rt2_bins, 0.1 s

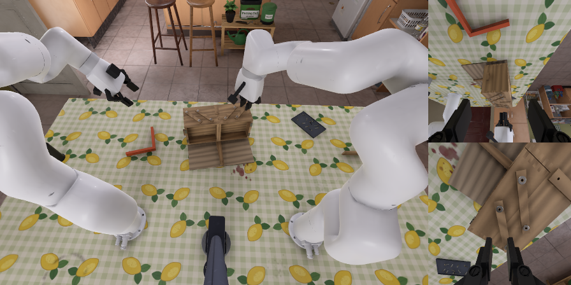R 501 -103 209, 1 1 -100, 69 73 1, 20. L 479 352 256, 0 -57 -82, 100 0 0, 75. Camera -89 3 796, 55 2 -83, 4 -100 0

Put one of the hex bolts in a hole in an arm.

0 129 119 132 128 129 96 221 128 128 128 128 128 128 40
